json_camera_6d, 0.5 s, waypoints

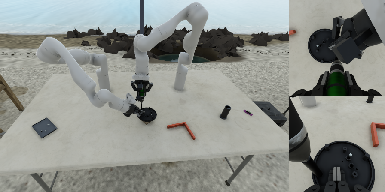R -18 107 927, 64 31 70, 48 55 -68, 0. L -17 -19 884, -2 79 61, -100 -7 5, 30. Camera 741, 2 -78 -62
{"right": {"position": [-0.018, 0.107, 0.927], "rotation": [0.596, -0.777, -0.205, 0.482, 0.550, -0.683], "gripper": 0.000}, "left": {"position": [-0.017, -0.019, 0.884], "rotation": [-0.085, 0.610, -0.788, -0.996, -0.070, 0.053], "gripper": 0.030}}

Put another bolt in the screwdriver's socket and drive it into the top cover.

{"right": {"position": [-0.019, 0.111, 0.933], "rotation": [0.600, -0.773, -0.206, 0.482, 0.555, -0.678], "gripper": 0.000}, "left": {"position": [-0.016, -0.013, 0.889], "rotation": [-0.084, 0.613, -0.786, -0.996, -0.065, 0.056], "gripper": 0.000}}
